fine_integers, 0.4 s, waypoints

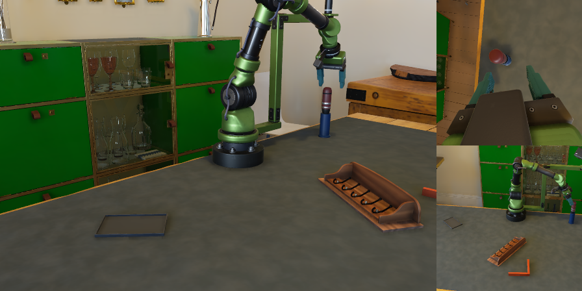R 70 417 221, -15 42 -89, 96 29 -2, 67. Camera 920 -933 443, -71 65 -29, 68 74 0
6979,41746,22092,-16304,-21936,-3551,6733

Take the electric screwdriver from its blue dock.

4038,42816,17933,-15817,-23132,-3060,6732
